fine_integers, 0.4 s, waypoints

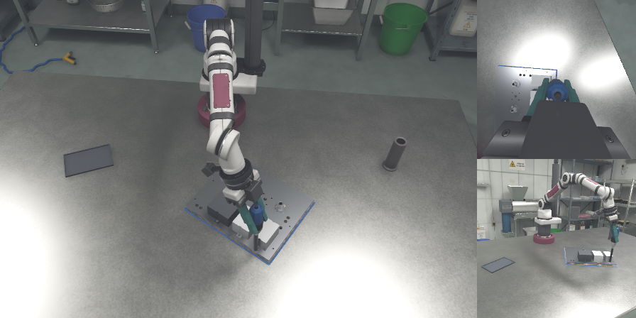R 543 161 175, 14 32 -94, 86 -51 -5, 30. Camera 1034 167 965, -65 -7 -76, -10 99 0
54294,16122,17501,-25244,-14157,-4205,3030

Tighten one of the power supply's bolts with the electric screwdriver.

53523,16368,17475,-25175,-14096,-4256,49
